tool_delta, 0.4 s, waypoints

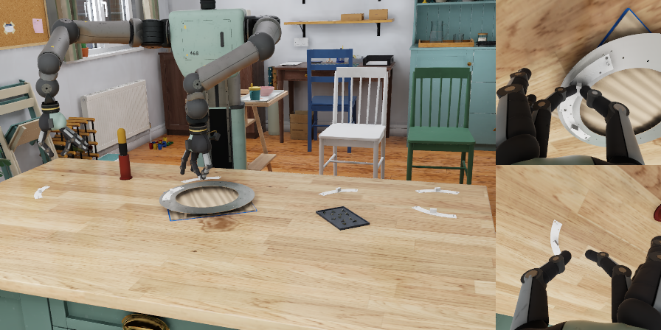R -696 489 1894, 0 100 0, 97 0 23, 21, tips 0 -20 145, 23 103 129, 0 18 146, -23 100 131. L -183 566 1822, 0 100 3, 68 2 -73, 3, tips 0 11 144, 23 -78 145, 0 -9 147, -23 -78 145. Base. Camera 622, -1 28 96, 100 4 0

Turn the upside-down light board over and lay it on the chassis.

R500500500t500500500i500500500m500499500r500503497 L500501515502500499497t500493497i500500500m500514494r500499500 B500500500
